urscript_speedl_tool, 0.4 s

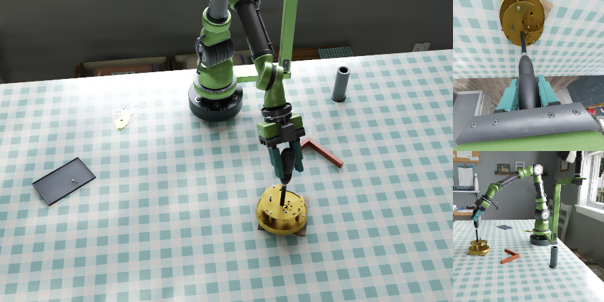R 140 995 790, 22 82 -53, 92 0 39, 39. Camera 1974, 0 76 65, 100 0 0

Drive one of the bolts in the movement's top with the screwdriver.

speedl(in_tool([-0.004, 0.000, -0.006, 0.00, 0.00, 0.00]), a=5)
rq_move(176)
